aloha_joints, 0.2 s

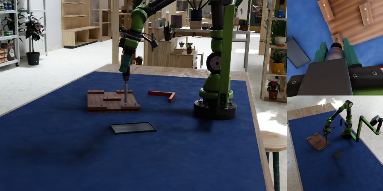R joints 3 0 13 121 -14 49 -12, 365 64 178, 28 4 -96, 17 -99 1, 37. Camera -34 1545 434, 20 -95 -23, -98 -21 2
[0.051, 0.008, 0.233, 2.114, -0.246, 0.854, -0.203, 0.39]

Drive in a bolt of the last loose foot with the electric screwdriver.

[0.051, 0.012, 0.233, 2.117, -0.245, 0.847, -0.199, 0.00]
